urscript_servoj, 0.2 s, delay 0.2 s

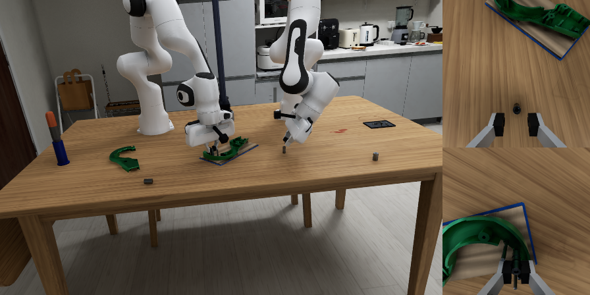R joints 23 24 8 138 -11 18 13, 474 -96 46, 1 1 -100, 46 -89 0, 11. L joints 6 21 8 140 69 34 -145, 487 197 53, -6 -57 -82, -99 10 0, 29. Camera 1608 -130 519, -92 6 -38, 9 99 -7
servoj([0.3959, 0.4172, 0.1429, 2.4087, -0.1938, 0.3133, 0.2285]) # right
rq_move(220) # right
servoj([0.1081, 0.3717, 0.1453, 2.4369, 1.1978, 0.5980, -2.5352]) # left
rq_move(163) # left

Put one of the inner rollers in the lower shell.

servoj([0.4042, 0.4320, 0.1346, 2.4080, -0.2031, 0.2978, 0.2334]) # right
rq_move(255) # right
